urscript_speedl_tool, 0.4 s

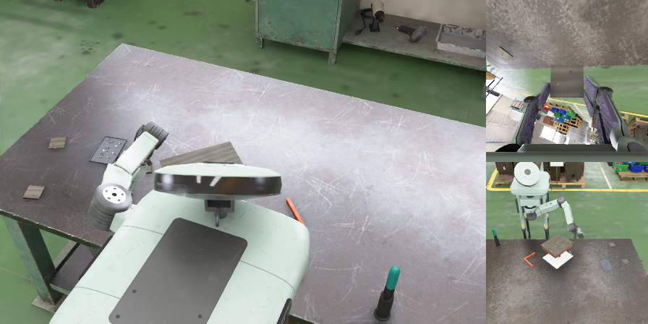R -432 1293 1224, -59 76 -27, 68 29 -68, 58. Base. Camera 1448, -1 69 73, 100 1 0

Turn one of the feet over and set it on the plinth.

speedl(in_tool([-0.002, 0.076, -0.217, 0.03, 0.40, -0.59]), a=5)
rq_move(150)
set_base([0.000, 0.000, 0.000])
